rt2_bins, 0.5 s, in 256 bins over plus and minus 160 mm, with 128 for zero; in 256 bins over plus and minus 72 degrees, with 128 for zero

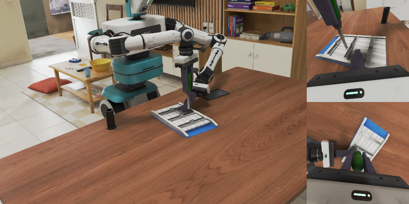R 486 -43 155, 1 0 -100, 21 -98 0, 35. L 443 -33 29, 19 -86 -47, -98 -21 -1, 0. Base. Camera 1553 -1097 722, -73 57 -39, 64 77 -7

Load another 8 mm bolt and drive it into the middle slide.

0 129 128 115 128 128 128 255 128 128 127 128 128 128 255 128 128 128
